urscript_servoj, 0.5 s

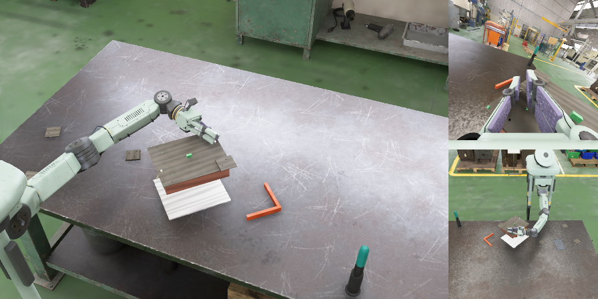R joints -3 79 60 36 41 79 59, 848 -392 211, -27 -95 -14, -91 20 37, 11. Torso joints 614. Base. Camera -396 -983 1448, 66 29 -69, 39 -92 -1
servoj([-0.0464, 1.3730, 1.0501, 0.6315, 0.7138, 1.3763, 1.0319])
rq_move(231)
set_torso([0.614])
set_base([0.000, 0.000, 0.0000])

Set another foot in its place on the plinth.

servoj([-0.2102, 1.4067, 1.0824, 0.8868, 0.7489, 1.3472, 0.8566])
rq_move(146)
